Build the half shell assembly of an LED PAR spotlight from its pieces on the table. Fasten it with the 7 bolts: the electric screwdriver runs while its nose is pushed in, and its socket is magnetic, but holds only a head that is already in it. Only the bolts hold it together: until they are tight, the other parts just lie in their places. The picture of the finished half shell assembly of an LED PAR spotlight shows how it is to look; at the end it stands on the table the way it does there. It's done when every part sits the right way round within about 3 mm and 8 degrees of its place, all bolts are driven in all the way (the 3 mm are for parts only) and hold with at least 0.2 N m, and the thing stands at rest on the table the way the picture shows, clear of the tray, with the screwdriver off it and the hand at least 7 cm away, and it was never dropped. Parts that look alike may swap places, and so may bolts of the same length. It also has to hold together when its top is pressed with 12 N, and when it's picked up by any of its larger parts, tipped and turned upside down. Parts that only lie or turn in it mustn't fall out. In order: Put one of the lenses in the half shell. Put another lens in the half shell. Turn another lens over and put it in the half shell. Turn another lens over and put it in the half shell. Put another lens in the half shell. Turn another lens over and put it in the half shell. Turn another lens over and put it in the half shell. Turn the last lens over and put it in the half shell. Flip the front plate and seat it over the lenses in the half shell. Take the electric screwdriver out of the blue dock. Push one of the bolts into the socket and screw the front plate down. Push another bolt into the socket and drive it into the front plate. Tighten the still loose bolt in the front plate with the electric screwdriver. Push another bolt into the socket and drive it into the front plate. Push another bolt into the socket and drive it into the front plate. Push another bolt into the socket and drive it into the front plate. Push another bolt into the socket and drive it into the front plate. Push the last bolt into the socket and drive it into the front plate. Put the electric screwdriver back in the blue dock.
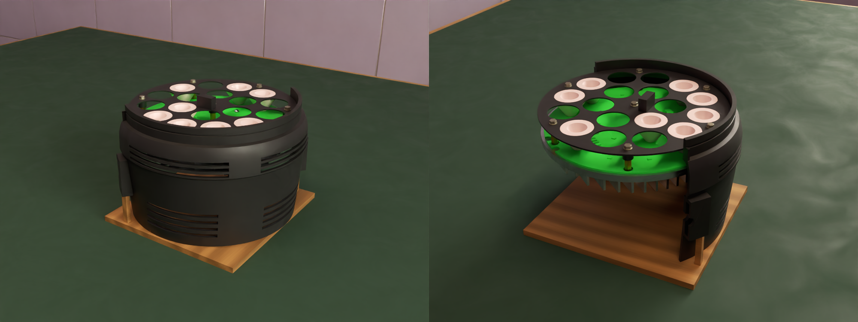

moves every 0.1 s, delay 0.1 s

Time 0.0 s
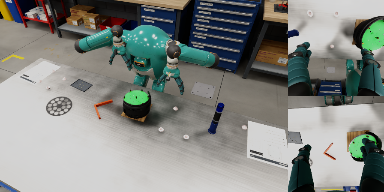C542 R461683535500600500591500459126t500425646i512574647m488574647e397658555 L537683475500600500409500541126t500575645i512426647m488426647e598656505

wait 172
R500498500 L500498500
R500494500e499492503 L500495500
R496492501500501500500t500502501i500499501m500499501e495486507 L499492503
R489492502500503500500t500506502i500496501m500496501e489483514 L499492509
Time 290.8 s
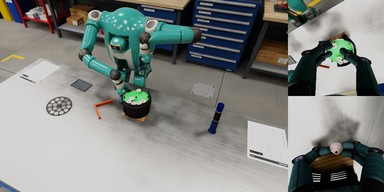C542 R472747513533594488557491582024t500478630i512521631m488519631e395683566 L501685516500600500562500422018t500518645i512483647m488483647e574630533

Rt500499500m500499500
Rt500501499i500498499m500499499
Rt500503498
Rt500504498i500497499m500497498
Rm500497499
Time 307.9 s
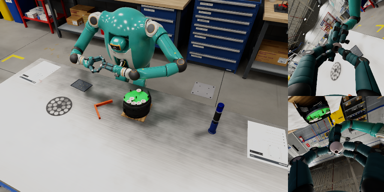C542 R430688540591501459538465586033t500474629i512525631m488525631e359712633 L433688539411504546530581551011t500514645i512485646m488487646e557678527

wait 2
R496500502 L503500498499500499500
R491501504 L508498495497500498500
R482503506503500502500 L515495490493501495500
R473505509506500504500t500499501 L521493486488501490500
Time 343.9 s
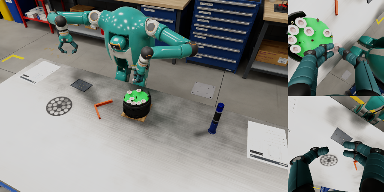C542 R364684578500600500599500510032t500475629i512524631m488524630e328643640 L488696511473594520475473593010t500515646i512487647m488487646e571652530

L521518488489525486500
L517515490492521488500
L512511493495515492500
L507506496497509495500
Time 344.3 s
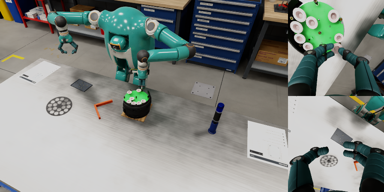C542 R364685578500600500599500510032t500475629i512524631m488524630e328644640 L497704506499599511507489599010t500515646i512487647m488487646e567654527

hold
hold
hold
hold
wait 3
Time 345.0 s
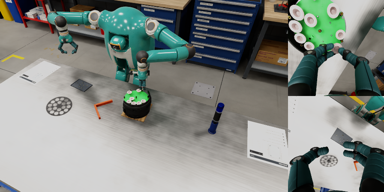C542 R364685578500600500599500510032t500475629i512524631m488524630e328644640 L498705506501600510510490599010t500515646i512487647m488487646e567654526

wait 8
L500502500
L500505500
L500509500500500501500
L500512500500500502500
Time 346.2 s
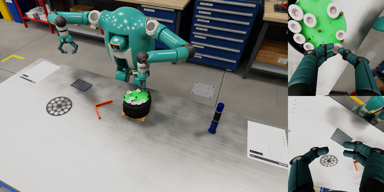C542 R364685578500600500599500510032t500475629i512524631m488524630e328644640 L498707506500600510510490599010t500515646i512487647m488487646e567655527

L501514501
L501513501
L500510500
L500507500
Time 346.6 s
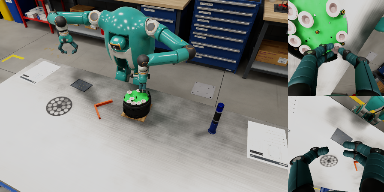C542 R364685578500600500599500510032t500475629i512524631m488524630e328644640 L498712506499600510510490599010t500515646i512487647m488487646e568657528

L500505500
hold
hold
hold
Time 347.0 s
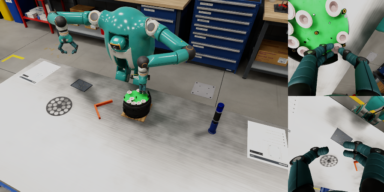C542 R364685578500600500599500510032t500475629i512524631m488524630e328644640 L498713506499600510510490599010t500515646i512487647m488487646e568657528

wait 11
L500501500
hold
L500502500
hold
L500501500
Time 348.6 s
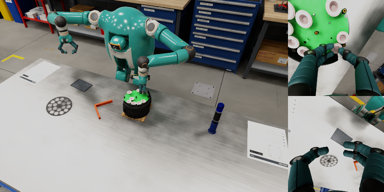C542 R364685578500600500599500510032t500475629i512524631m488524630e328644640 L498714506499600510510490599010t500515646i512487647m488487646e568657528

L500500500
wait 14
Lt500496498i500503498m500502499
Lt500499499i500500499m500499500
Lt500503499i500497499m500497500
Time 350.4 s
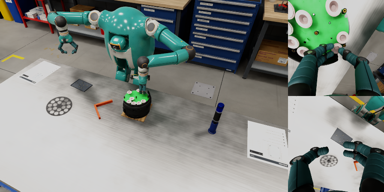C542 R364685578500600500599500510032t500475629i512524631m488524630e328644640 L498714506499600510510490599010t500515646i512487647m488487646e568657528

Lt500503500i500497500m500496500
Lt500503500i500497500
hold
hold
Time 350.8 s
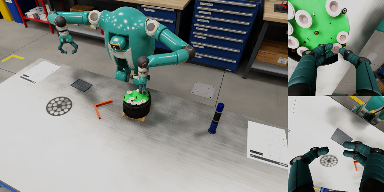C542 R364685578500600500599500510032t500475629i512524631m488524630e328644640 L498714506499600510510490599017t500518645i512483646m488483646e568657528

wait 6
L500497500
L500492500
L500488500
L500487501
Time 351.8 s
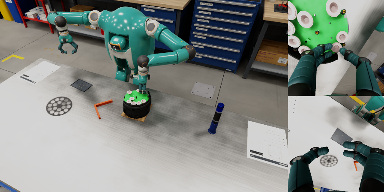C542 R364685578500600500599500510032t500475629i512524631m488524630e328644640 L498711506499600510510490599017t500518645i512483646m488483646e568656528

L500491501
L500496500
hold
hold
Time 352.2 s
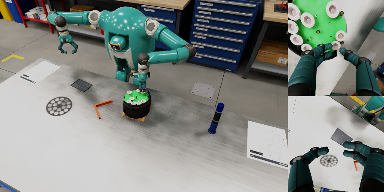C542 R364685578500600500599500510032t500475629i512524631m488524630e328644640 L498708506499600510510490599017t500518645i512483646m488483646e568655528

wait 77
Rt500497503i500503503m500503503
Rt500486512i500514511m500514511
Rt500468518i500532517m500532517
Rt500460512i500540512m500540512
Rt500467504i500533504m500533504
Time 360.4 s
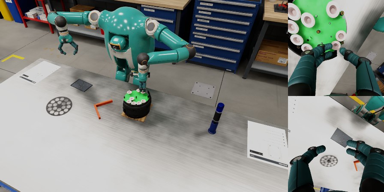C542 R364685578500600500599500510079t500452645i512548646m488548646e328644640 L498708506499600510510490599017t500518645i512483646m488483646e568655528

Rt500481498
Ri500507499m500508499
hold
Rt500499500i500501500
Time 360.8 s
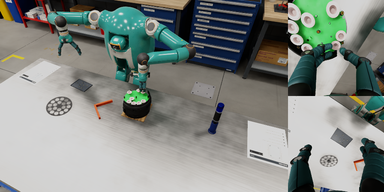C542 R364685578500600500599500510126t500426645i512573647m488574646e328644640 L498708506499600510510490599017t500518645i512483646m488483646e568655528

hold
hold
hold
L500492500
L500481500
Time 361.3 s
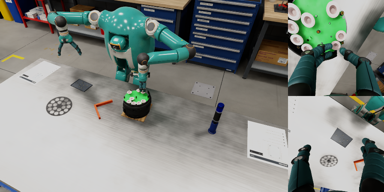C542 R364685578500600500599500510126t500425645i512574647m488574646e328644640 L498708506499600510510490599017t500518645i512483646m488483646e568654527

L500480500
L500490500501500500500
hold
hold
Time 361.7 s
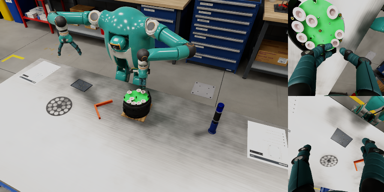C542 R364685578500600500599500510126t500425645i512574647m488574646e328644640 L498702506499599510510490599017t500518645i512483646m488483646e568652527

hold
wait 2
B501498500
B503494500
B506487500
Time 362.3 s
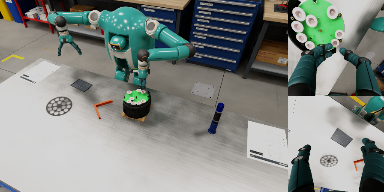C542 R364685578500600500599500510126t500425645i512574647m488574646e326644640 L498702506499599510510490599017t500518645i512483646m488483646e567652527

B509480500
B512474499
B514470499
B515467499
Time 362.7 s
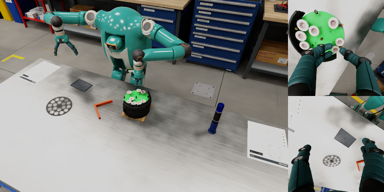C542 R354685578500600500599500510126t500425645i512574647m488574646e315644640 L487702506499599510510490599017t500518645i512483646m488483646e555652527

B515466500
B515466500
B515468500
B514471499
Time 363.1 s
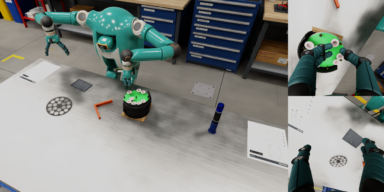C542 R337685578500600500599500510126t500425645i512574647m488574646e299644640 L471702506499599510510490599017t500518645i512483646m488483646e539652526

B512475499
B509480499
B506487500
B503494500
